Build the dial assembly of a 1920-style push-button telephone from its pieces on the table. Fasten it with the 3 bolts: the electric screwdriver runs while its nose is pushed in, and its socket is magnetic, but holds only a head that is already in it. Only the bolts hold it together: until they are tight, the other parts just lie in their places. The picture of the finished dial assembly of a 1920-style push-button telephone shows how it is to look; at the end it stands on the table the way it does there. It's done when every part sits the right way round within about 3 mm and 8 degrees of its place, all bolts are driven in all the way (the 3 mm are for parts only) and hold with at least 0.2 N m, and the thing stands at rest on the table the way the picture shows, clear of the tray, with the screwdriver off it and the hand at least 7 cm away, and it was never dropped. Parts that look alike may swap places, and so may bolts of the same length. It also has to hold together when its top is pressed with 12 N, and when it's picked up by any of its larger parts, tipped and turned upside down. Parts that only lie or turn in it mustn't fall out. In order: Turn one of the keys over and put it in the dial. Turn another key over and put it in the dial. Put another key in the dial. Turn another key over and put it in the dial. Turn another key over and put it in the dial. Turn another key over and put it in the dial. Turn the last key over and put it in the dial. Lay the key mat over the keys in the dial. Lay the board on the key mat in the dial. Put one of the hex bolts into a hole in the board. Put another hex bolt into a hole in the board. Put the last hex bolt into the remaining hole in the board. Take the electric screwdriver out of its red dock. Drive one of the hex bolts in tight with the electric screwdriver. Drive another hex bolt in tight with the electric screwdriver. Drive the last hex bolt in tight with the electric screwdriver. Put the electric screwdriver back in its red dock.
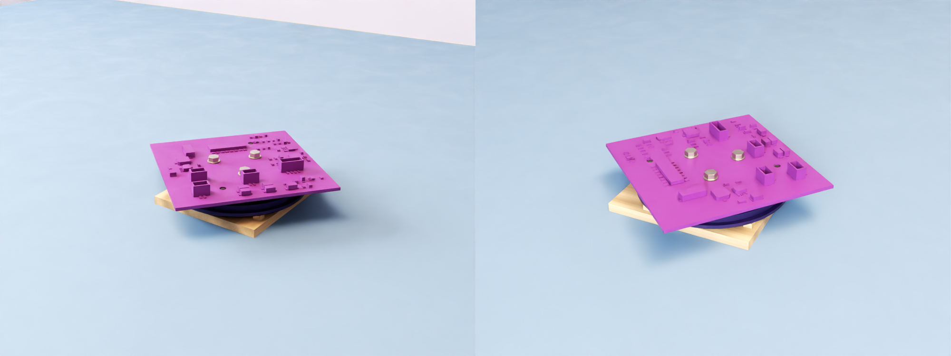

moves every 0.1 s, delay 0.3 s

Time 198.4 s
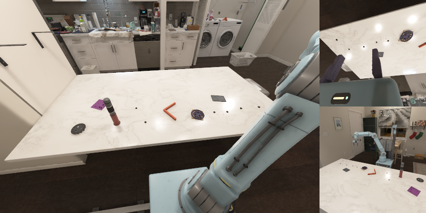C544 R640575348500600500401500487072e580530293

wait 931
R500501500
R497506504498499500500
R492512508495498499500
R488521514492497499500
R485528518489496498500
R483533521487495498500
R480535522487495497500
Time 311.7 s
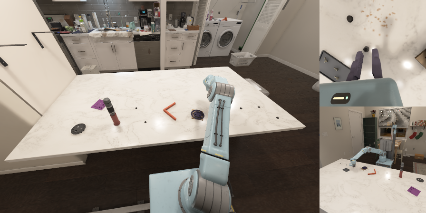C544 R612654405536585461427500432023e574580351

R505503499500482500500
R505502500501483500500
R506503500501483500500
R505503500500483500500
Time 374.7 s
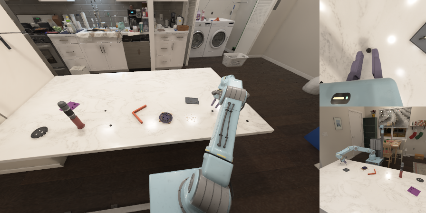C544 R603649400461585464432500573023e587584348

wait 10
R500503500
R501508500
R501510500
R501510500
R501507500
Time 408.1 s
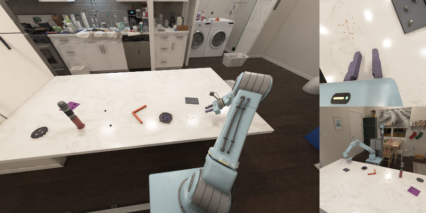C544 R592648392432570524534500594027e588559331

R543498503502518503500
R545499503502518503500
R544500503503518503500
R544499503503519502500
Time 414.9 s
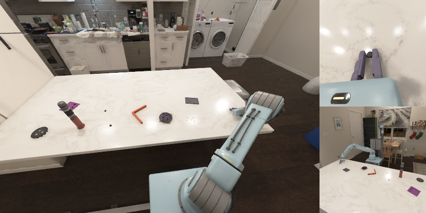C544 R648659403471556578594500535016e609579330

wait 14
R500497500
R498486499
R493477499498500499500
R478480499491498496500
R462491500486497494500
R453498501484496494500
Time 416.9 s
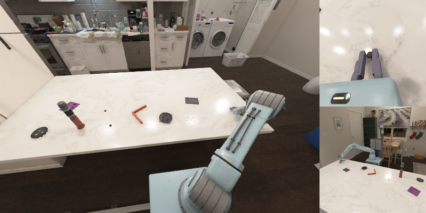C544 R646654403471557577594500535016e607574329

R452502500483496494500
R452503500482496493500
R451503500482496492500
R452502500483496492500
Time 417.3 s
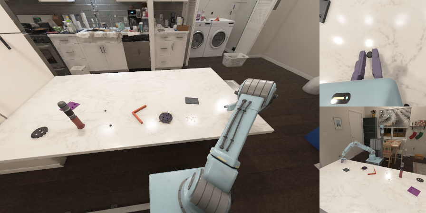C544 R628652403474575561591500540016e589563334

R453501499483496492500
R452502499483497492500
R452502499483497491500
R454502499483496491500
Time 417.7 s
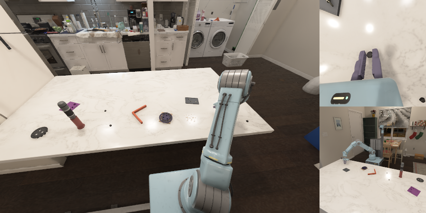C544 R607652402481591538589500546016e568558339

R454502499483496491500
R454501499484496491500
R455500499484496491500
R453500499484496490500
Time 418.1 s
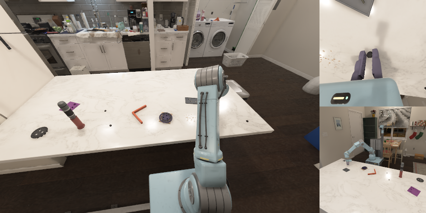C544 R586653401493599513586500551016e544558343

R451501500484496490500
R452500499484496490500
R456499498485497490500
R456499498485497490500
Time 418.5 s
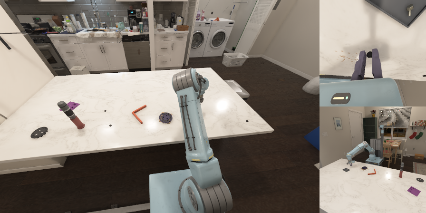C544 R566653401507599490583500556016e524564344

R456500499485496489500
R455501499485496489500
R458502498487496490500
R472509499491498493500
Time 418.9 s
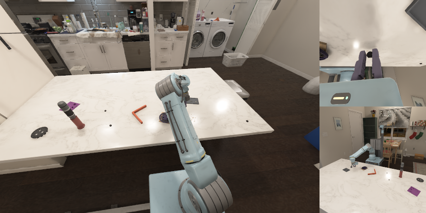C544 R546652399524592469580500561016e508574345

R485515500495499497500
R495517501
R498515500500500500515
R500509500500500500507
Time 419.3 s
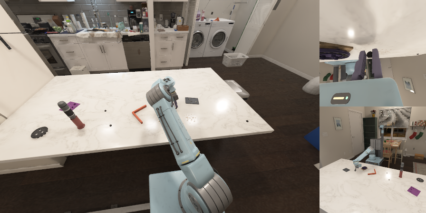C544 R533656399535583457577500564016e500584346

hold
hold
R501500500
R502492499503500502500
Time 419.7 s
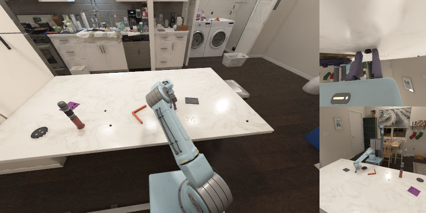C544 R532659399536583457577500564022e500586347

R504485499506500504500
R503488500509500507500
R501497501512499510500
R500500501514499511500
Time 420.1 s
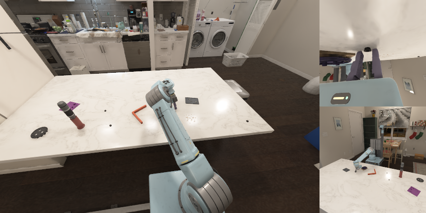C544 R533656399533586461577500564023e500582345

R500499501514500511500
R501499502514500511500
R501499502514499512500
R500499502513499512500
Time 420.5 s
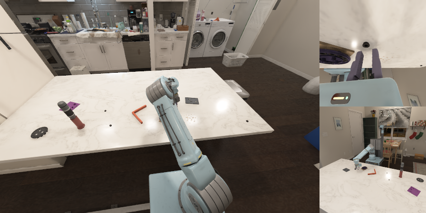C544 R533656399519596478577500564023e502571340

R500499501513499511500
R500499501513499511500
R500499501514499512500
R501498502514500512500
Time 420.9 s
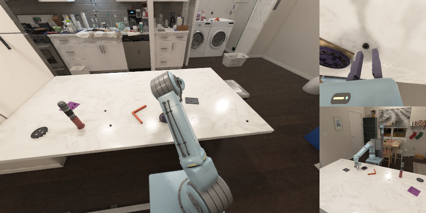C544 R534655400501600499576500565023e509560336

R500497501513500511500
R500498502513499511500
R501497502513499512500
R501497501513499511500
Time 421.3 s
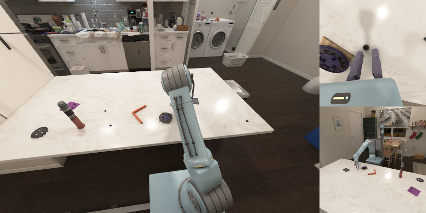C544 R534655401484597519576500566023e520552333

R501497500511500509500
R501498500508500507500
R501499501505500504500
R500499501502500502500
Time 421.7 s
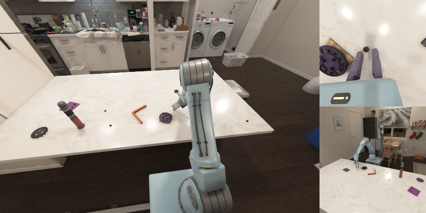C544 R534654401469588536575499566023e535547332

hold
hold
hold
hold
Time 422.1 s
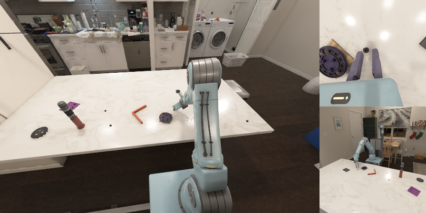C544 R534653401465585540575500566023e538546332

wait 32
R496503500500498500500
R489509500500495500500
R488512501500495500500
R494512501500497500500
R499508500
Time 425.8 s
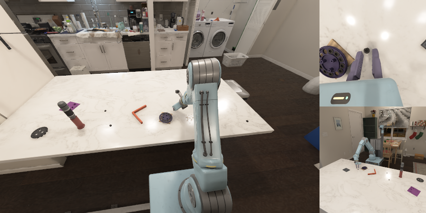C544 R532655401464585538573500569023e538548333

R500503500
hold
R500500500500500500489
hold
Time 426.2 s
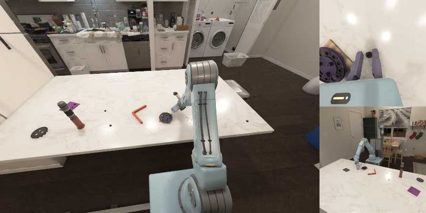C544 R530659401463585538571500571023e538550335

hold
R500500500500500500493
hold
hold
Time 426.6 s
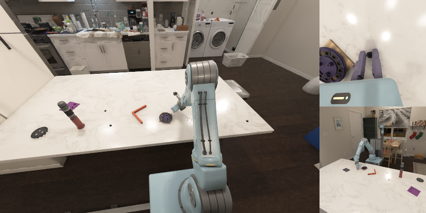C544 R530659401463585538571500571016e538550335

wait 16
R500496500
R500484500
R498475494
R494475482500499500500
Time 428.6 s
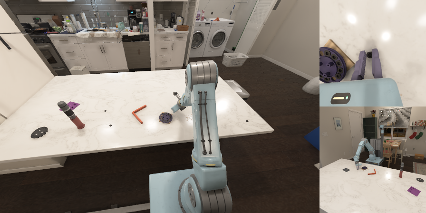C544 R530658401463585537571500571015e538549335

R489483470500498500500
R485491461500497500500
R482498456500497500500
R482501457500497500500
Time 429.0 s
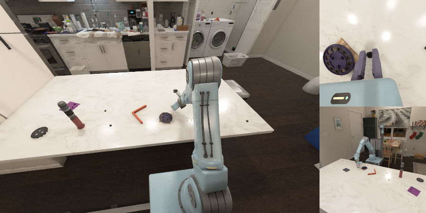C544 R529649396463585537570499571015e537541325

R484505464
R490511479499499500500
R496514492
R499509498
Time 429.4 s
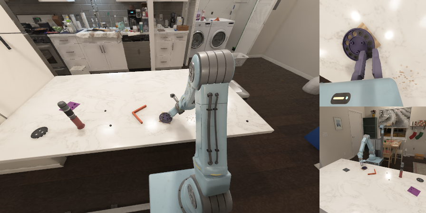C544 R521648378461585536567499574015e536535316

hold
hold
hold
hold
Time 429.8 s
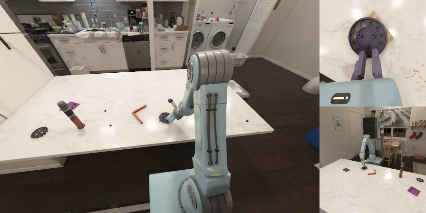C544 R520652374461585535567500575015e535536319

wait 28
R500502500
R499506500501499500500
R499509501
R499507501
R499505500
hold
